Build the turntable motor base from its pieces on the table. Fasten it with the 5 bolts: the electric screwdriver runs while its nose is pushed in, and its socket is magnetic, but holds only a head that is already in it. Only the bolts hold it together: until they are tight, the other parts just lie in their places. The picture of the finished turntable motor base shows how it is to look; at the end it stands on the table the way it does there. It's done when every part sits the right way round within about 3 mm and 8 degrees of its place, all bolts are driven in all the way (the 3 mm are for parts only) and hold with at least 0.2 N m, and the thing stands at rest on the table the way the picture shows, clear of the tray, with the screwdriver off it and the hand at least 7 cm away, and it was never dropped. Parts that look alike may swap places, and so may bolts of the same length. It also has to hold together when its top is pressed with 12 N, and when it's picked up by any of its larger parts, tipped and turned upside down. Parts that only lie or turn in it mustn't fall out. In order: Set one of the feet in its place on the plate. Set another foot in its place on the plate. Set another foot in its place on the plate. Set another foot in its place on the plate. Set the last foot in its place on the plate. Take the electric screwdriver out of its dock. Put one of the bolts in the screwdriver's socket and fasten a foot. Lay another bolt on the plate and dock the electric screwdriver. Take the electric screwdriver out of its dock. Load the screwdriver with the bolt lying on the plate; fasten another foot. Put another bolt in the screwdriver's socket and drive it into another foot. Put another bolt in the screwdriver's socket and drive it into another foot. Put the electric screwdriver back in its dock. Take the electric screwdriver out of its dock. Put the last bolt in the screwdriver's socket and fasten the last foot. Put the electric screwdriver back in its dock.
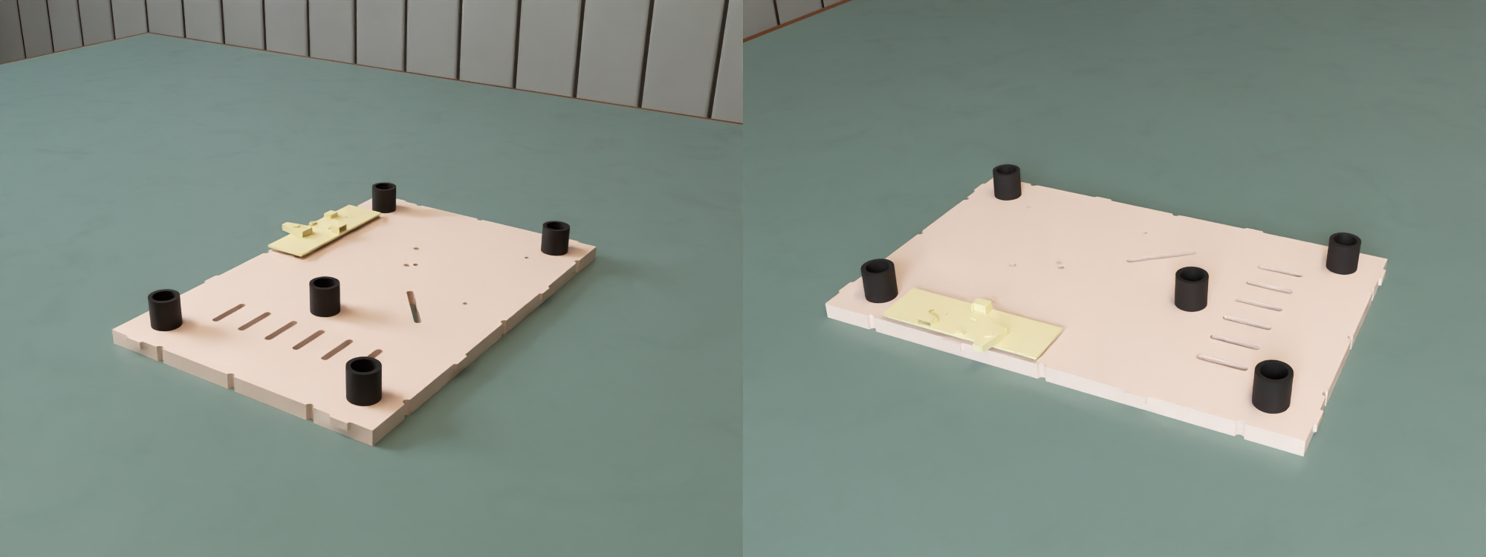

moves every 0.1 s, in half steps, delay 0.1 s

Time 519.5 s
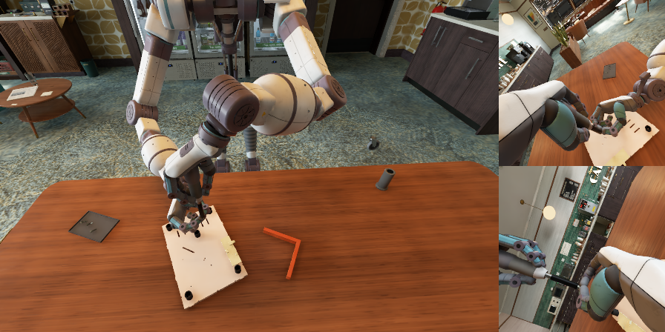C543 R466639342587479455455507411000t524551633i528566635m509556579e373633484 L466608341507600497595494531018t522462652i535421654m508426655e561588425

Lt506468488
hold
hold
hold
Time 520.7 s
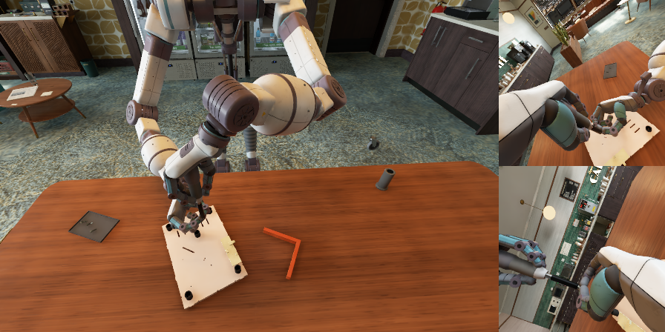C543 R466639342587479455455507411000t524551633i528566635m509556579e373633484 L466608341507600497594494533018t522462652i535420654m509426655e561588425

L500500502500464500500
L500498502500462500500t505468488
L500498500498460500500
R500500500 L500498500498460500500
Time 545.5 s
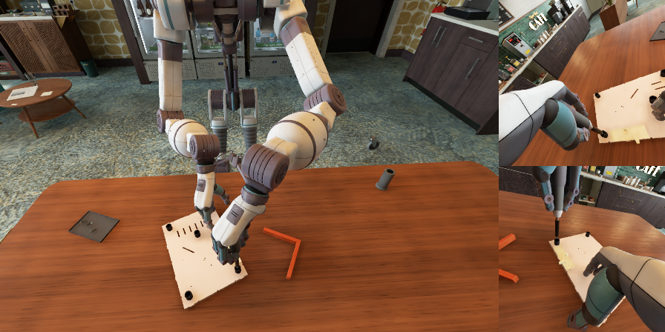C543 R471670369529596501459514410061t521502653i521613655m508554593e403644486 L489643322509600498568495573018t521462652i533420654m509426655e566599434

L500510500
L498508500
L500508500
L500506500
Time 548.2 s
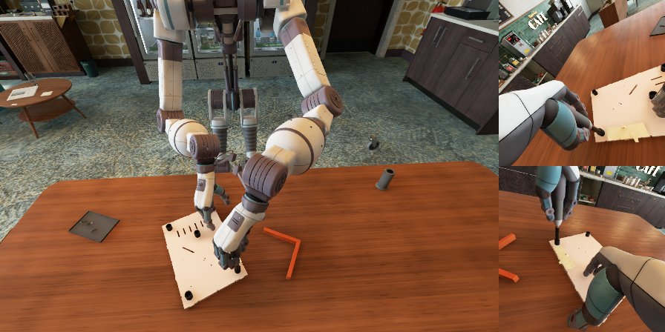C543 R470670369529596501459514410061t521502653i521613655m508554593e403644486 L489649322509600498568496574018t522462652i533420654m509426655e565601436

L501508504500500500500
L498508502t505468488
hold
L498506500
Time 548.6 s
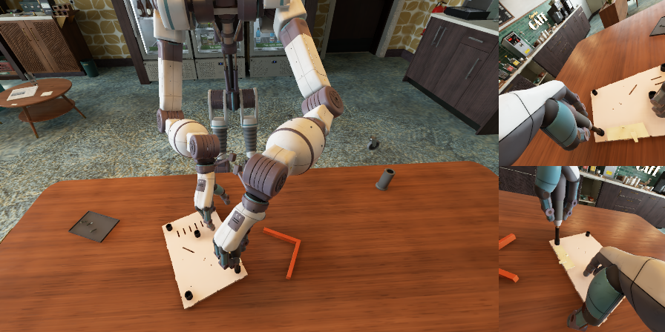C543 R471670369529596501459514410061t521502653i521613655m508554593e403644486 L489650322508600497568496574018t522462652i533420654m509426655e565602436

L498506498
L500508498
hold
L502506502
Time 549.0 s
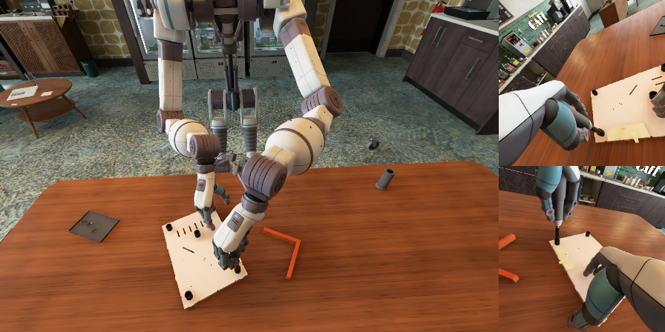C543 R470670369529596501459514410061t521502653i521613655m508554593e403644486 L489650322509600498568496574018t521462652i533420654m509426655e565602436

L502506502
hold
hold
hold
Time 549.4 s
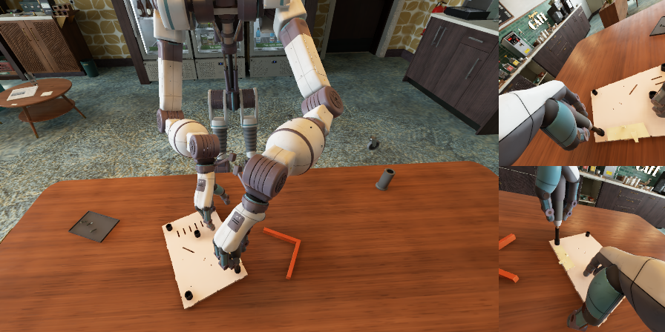C543 R470670369529596501459514410061t521502653i521613655m508554593e403644486 L489650322508600498568496574018t521462652i533420654m509426655e565602436

hold
Le470532515
hold
hold
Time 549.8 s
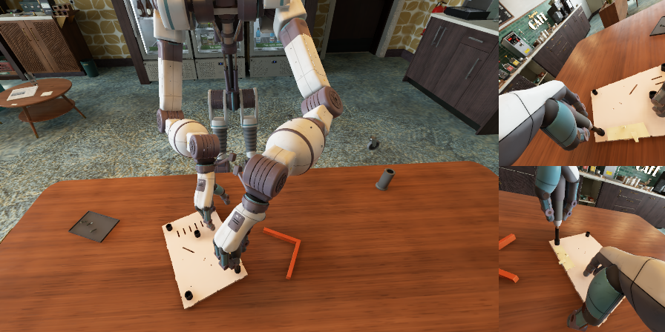C543 R471670369529596501459514410061t521502653i521613655m508554593e403644486 L489650322508600498568496574018t521462652i533420654m509426655e561606438

hold
hold
hold
hold
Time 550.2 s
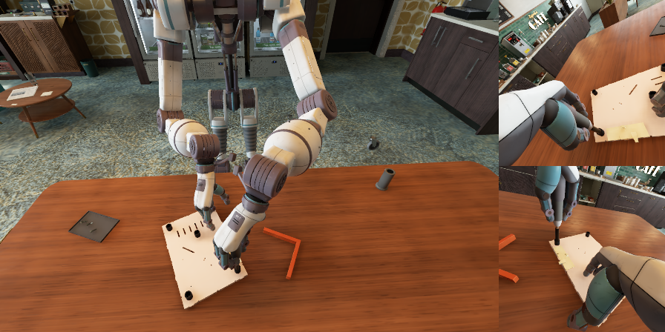C543 R470670369529596501459514410061t521502653i521613655m508554593e403644486 L489650322508600498568496574018t521462652i533420654m509426655e561605438

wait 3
L502508500
hold
L500510502
hold
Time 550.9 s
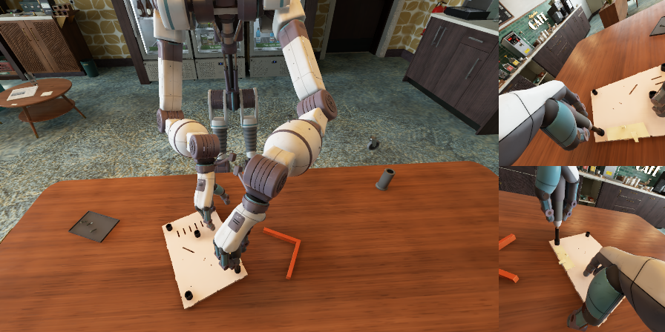C543 R470670369529596501459514410061t521502653i521613655m508554593e403644486 L489650322508600498568496574018t521462652i533420654m509426655e561605438

hold
L500510500
hold
Lt506468487
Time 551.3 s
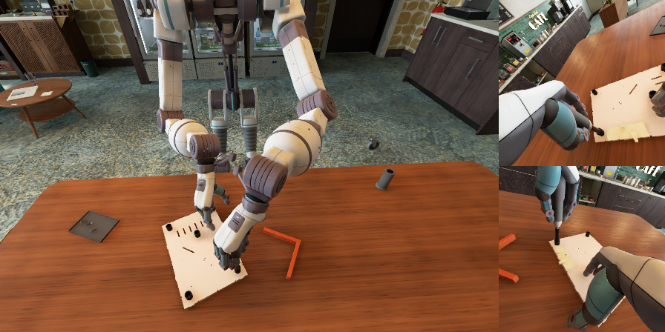C543 R470670369529596501459514410061t521502653i521613655m508554593e403644486 L489650322508600498568496574018t521462652i533420654m509426655e561606438

hold
L502510500
hold
hold
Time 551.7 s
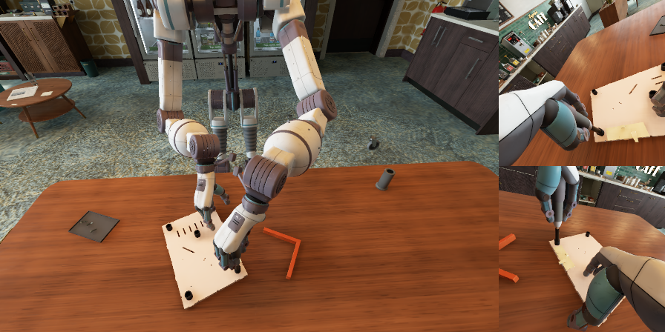C543 R470670369529596501459514410061t521502653i521613655m508554593e403644486 L489651322508600498568496574018t521462652i533420654m509426655e561606438

L500510502
hold
hold
hold
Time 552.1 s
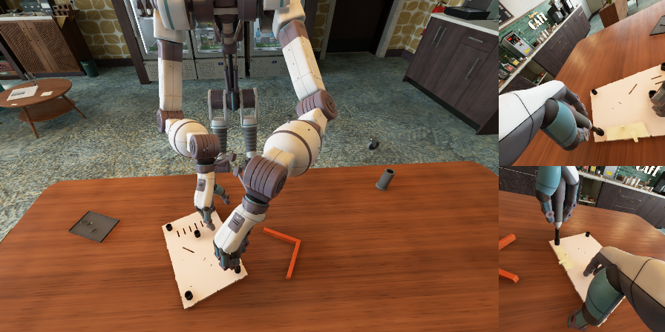C543 R470670369529596501459514410061t521502653i521613655m508554593e403644486 L489651322508600498568496574018t521462652i533420654m509426655e561606438

hold
hold
hold
Le479520509
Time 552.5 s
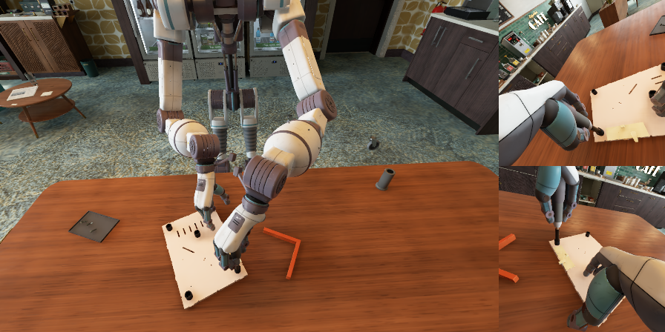C543 R470670369529596501459514410061t521502653i521613655m508554593e403644486 L489651322508600498568496574018t521462652i533420654m509426655e561606438

L500510500
L496514503t496468488m500501500
L498514502t493468487m500499500
L498516502m500503499
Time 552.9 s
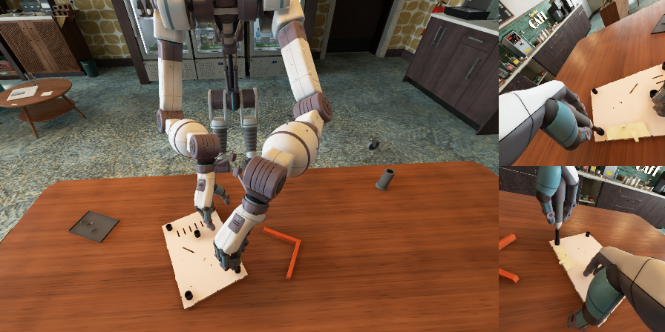C543 R471670369529596501459514410061t521502653i521613655m508554593e403644486 L490651322509600498567496574018t525462652i533419654m509427654e559608439

L500518502t501468488i497524491m500505498
L500518502t504469488m500507498
L502520502
hold
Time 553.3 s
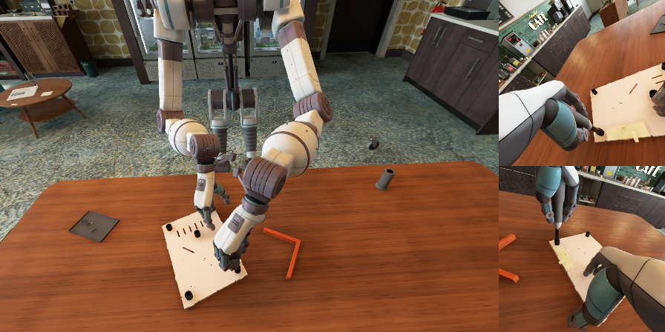C543 R470670369529596501459514410061t521502653i521613655m508554593e403644486 L489651322508600497568496574018t521462652i533420654m508426654e558608439

Lm500506498
hold
hold
hold
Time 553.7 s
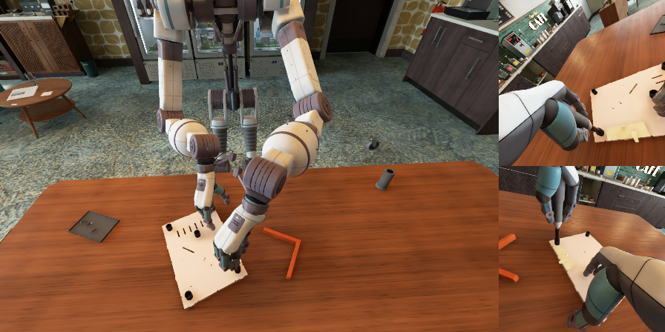C543 R470670369529596501459514410061t521502653i521613655m508554593e403644486 L489651322508600497568496574018t521462652i533420654m508426654e558608439

hold
hold
hold
hold
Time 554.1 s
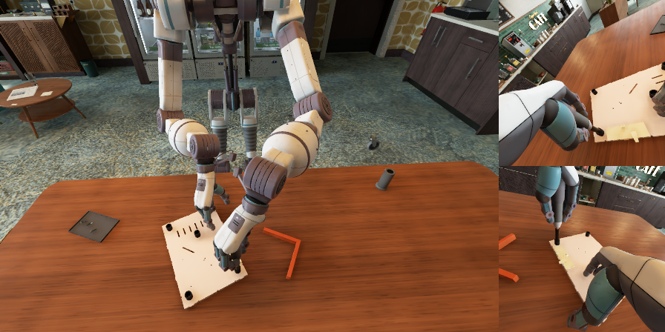C543 R470670369529596501459514410061t521502653i521613655m508554593e403644486 L489651322508600497568496574018t521462652i533420654m508426654e558608439

hold
hold
hold
Lt506468487
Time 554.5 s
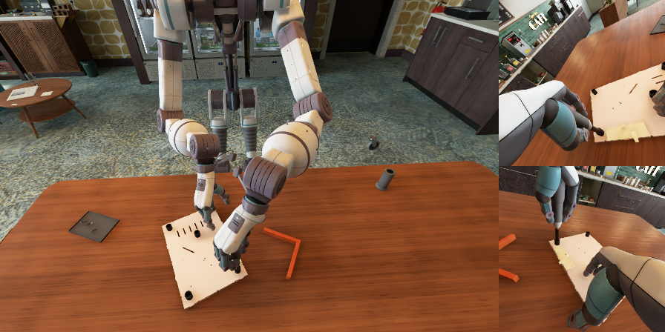C543 R470670369529596501459514410061t521502653i521613655m508554593e403644486 L489651322508600497568496574018t521462652i533420654m508426654e558608439

hold
hold
L500522502
hold
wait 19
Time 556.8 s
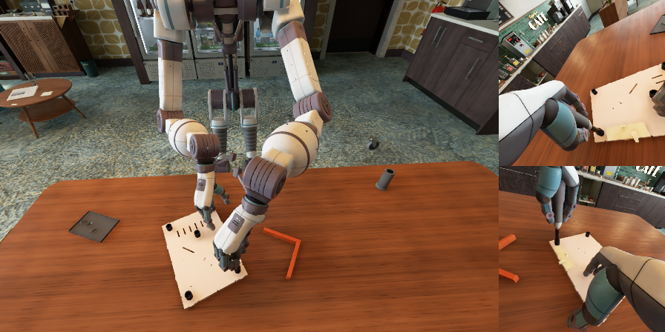C543 R470670369529596501459514410061t521502653i521613655m508554593e403644486 L489651322508600497568496574018t521462652i533420654m508426654e558608439

hold
hold
Lt507468487
hold
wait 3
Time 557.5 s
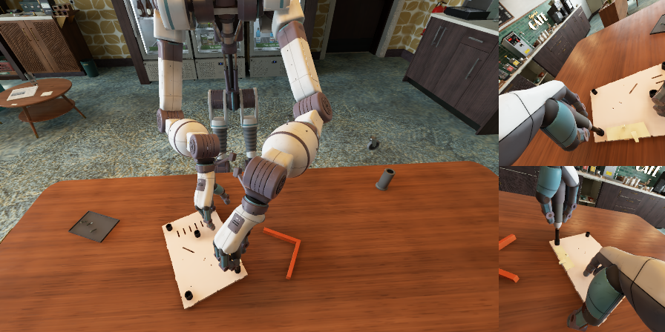C543 R470670369529596501459514410061t521502653i521613655m508554593e403644486 L489651322508600497568496574018t521462652i533420654m508426654e558608439

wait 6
R500504498 L502520502
R500508498 L502516502
R500514498 L500510502
R500516498 L500504502
R500516498 L500502502
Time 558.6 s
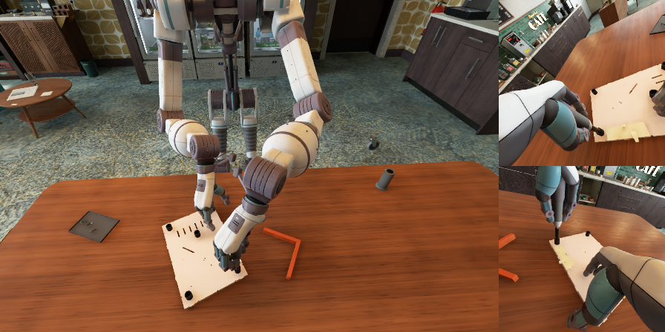C543 R470671369529596501459514410061t521502653i521613655m508554593e403644486 L489651322508600497568496574018t522462652i534420654m508426654e559608439

R500514500 L500502502t505468487
R500512500 L500504502m501505498
R500512502
L500504502
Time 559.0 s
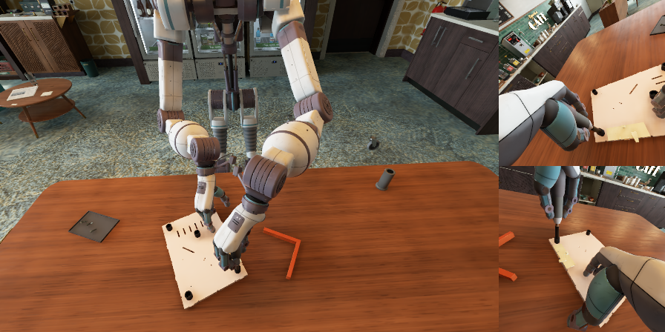C543 R470673369529596501459513410061t521502653i521613655m508554593e403644487 L489650322509600497568496574018t522462652i534420654m509426654e559608439

L500498502
L500486502
L500468500
L496444503500502500500
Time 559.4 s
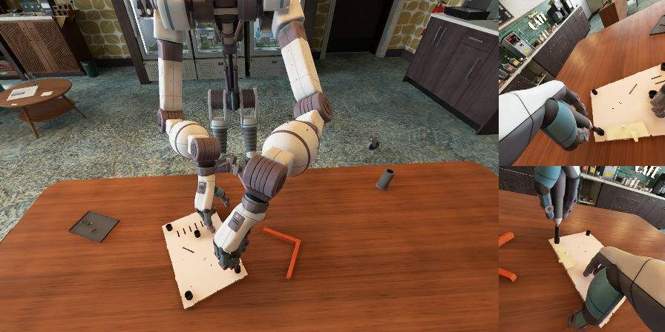C543 R470673369529596500458512410061t521502653i521613655m508554593e403644487 L489650322509600498568496574019t522462652i534420654m509426654e559608439

L487428510502508500500
R500506502i501501500 L476420518502516500500
R500492502 L461414524502524500500m499505499
R500470500t500503500i500498500 L450418532502530500500
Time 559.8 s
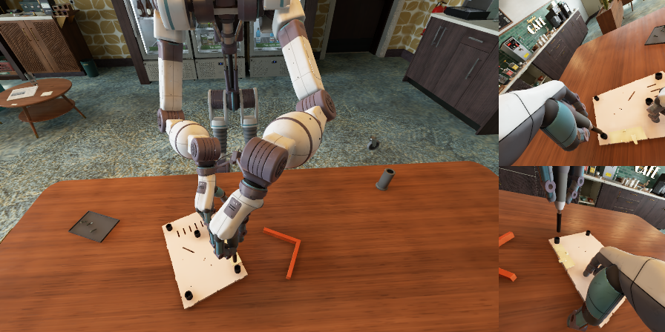C543 R470673369529596500458512410061t521502653i521613655m508554593e403644487 L486634325508600497573496568019t522462652i534420654m509426654e560603435

R496438499502502500500t500506500i500494500 L445416536502534500500
R482426499502508500500t500509500i499491500 L447416538502534500500
R460444500504520501500t500509497i500490494e500494484 L447418536502534500500
R437472499507532503500t501510490i501490488 L448424534502532500500
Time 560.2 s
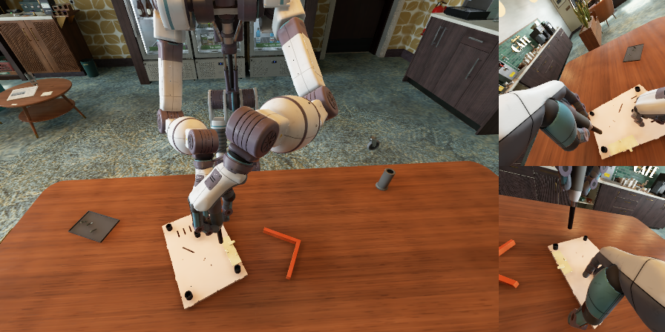C543 R468661368530596500455513412051t521509653i521606655m508554593e403643484 L476617332508600495586496550018t521462652i534420654m508426655e558597430

R427492497507538505500t502511484i503490484 L454434529502528500500
R424502495507538505500t502509483i503491486 L465448523502522502500
R424506495507538505500t501506489i502491492 L476464516502516502500
R422504495507538507500t500506495i501491497e499498494 L485478510
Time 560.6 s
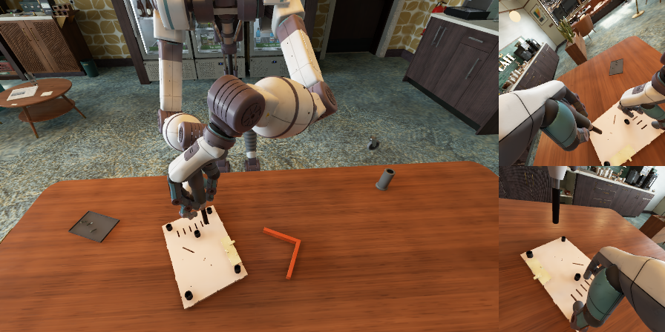C543 R455659368527596497437515424031t524522638i524593638m508554593e404644484 L468606337507600494593495535018t521462652i534420654m508426655e555593427

R425504497507538507500t500508499i501490500 L492490503502504500500
R424504495507538507500t500509500i501489500
R425506497507538505500i501495500
R422502495507540507500t501506500i501496500e500496486
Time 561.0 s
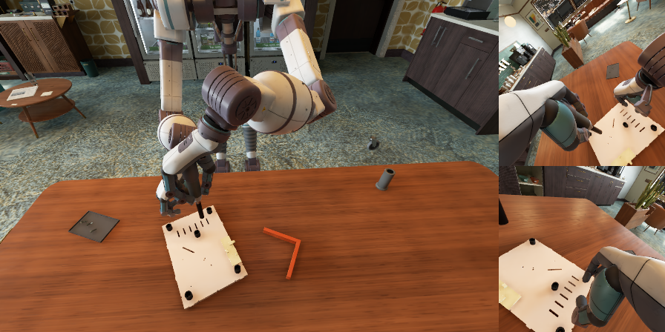C543 R440659367524597495419517444017t524530634i526581636m508554593e405643484 L466603338507600494595495531018t521462652i534420654m508426655e554591425

R422502495507540507500t500507500i500498500
R424502493507538507500t500497499i500497499
R424504491505538505500t500500498i500494498m500500497
R424504493505538505500t501503497i502492496m500499496
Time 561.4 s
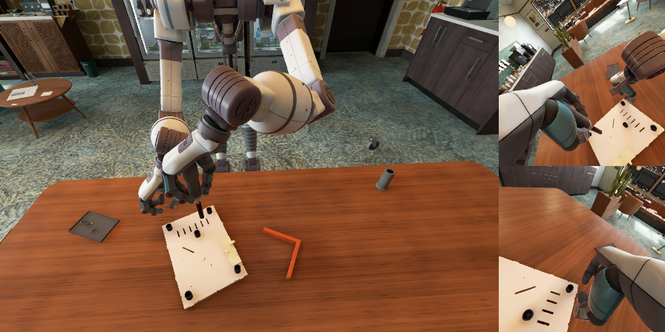C543 R424659366519598493406516468008t524537633i526577635m508554593e405643481 L466603338507600494595495531018t521462652i534420654m508426655e554591425

R424502493507538507500t501507498i501492497m501500496e496490474
R424502493507538507500t501506498m501500496
R424500491505538507500t500498502i499507503m500500499e532492473
R426502493507538505500t499499503m500499504e571498477
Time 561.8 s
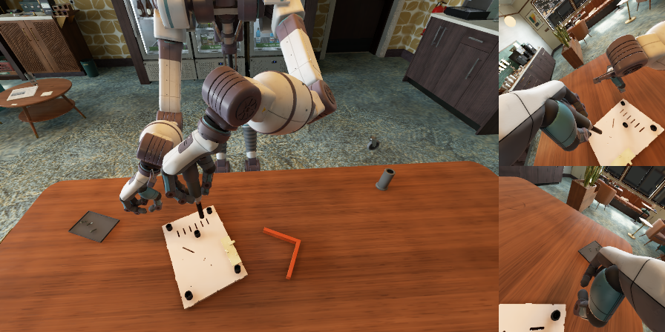C543 R407660364513599493401513498000t525541630i528568632m509554587e407641475 L466603338507600494595495531018t521462652i534420654m508426655e554591425

R428500494507538505500m499500506e583494470 L500498502
R428502494507538507500e569488464
R426504493505538507500t500501500m500501502e555484460
R426504491505538507500e542478453
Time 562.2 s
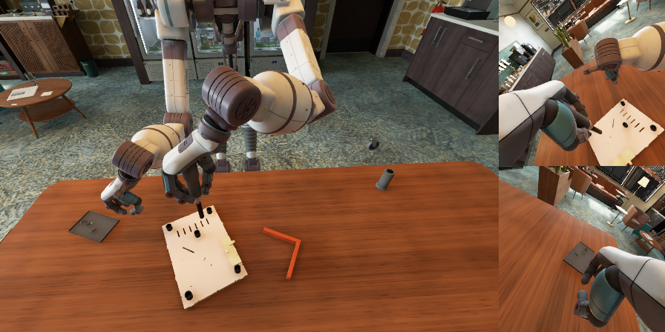C543 R392660363510599494404511525005t524540634i527576635m508554593e421639468 L467603338507600494595495531018t521462652i534420654m508426655e554591425

R424504493505538507500e531474449
R424502493507538507500e524470446
R424502495507538507500e516466443
R426502495507536507500e508462442
